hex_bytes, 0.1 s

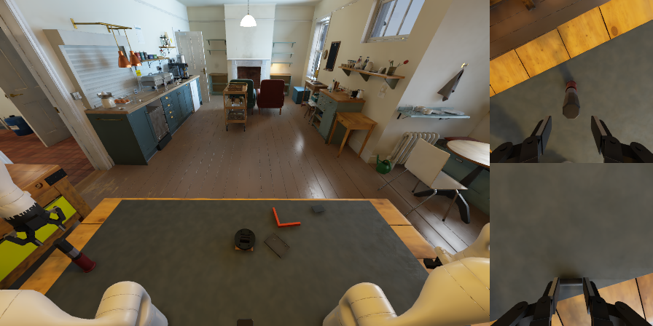R 769 761 257, 0 100 0, 32 0 95, 35. L -729 568 346, 0 100 0, 43 0 91, 57. Camera 843, 0 58 82, 100 0 0

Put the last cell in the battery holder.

7A97EA87F7F28127D398380080080080080080055E
